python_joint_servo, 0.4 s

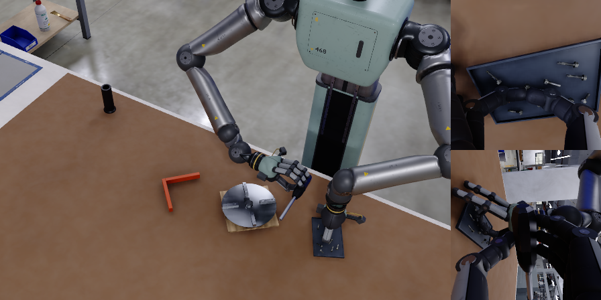R joints 38 47 -94 100 9 33 40, 389 32 134, 9 100 0, 0 0 100, 23, tips 0 -21 145, 23 19 146, 0 19 146, -23 19 147. L joints 67 35 -101 99 -70 -20 -20, 431 163 4, -4 -1 -100, 99 14 -4, 0, tips 0 9 128, 23 -91 138, 0 -6 130, -23 -91 138. Torso joints 782. Base. Camera 1499 333 1477, -61 -32 -73, -48 88 2
right.servo_j([0.667, 0.821, -1.644, 1.752, 0.150, 0.582, 0.692])
right.gripper.move(0.023)
right.move_thumb(0.000, -0.021, 0.145)
right.move_index(0.023, 0.019, 0.146)
right.move_middle(0.000, 0.019, 0.146)
right.move_ring(-0.023, 0.019, 0.147)
left.servo_j([1.175, 0.616, -1.757, 1.730, -1.214, -0.346, -0.357])
left.gripper.move(0.000)
left.move_thumb(0.000, 0.009, 0.128)
left.move_index(0.023, -0.091, 0.138)
left.move_middle(0.000, -0.006, 0.130)
left.move_ring(-0.023, -0.091, 0.138)
torso.move(0.782)
base.move(0.000, 0.000, 0.000)

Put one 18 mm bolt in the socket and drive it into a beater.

right.servo_j([0.667, 0.822, -1.645, 1.754, 0.150, 0.582, 0.690])
right.gripper.move(0.008)
right.move_thumb(0.000, 0.005, 0.134)
right.move_index(0.023, 0.004, 0.140)
right.move_middle(0.000, 0.006, 0.142)
right.move_ring(-0.023, 0.004, 0.141)
left.servo_j([1.193, 0.626, -1.746, 1.761, -1.240, -0.340, -0.333])
left.move_thumb(0.000, 0.007, 0.128)
left.move_index(0.023, -0.084, 0.142)
left.move_middle(0.000, -0.003, 0.128)
left.move_ring(-0.023, -0.084, 0.142)
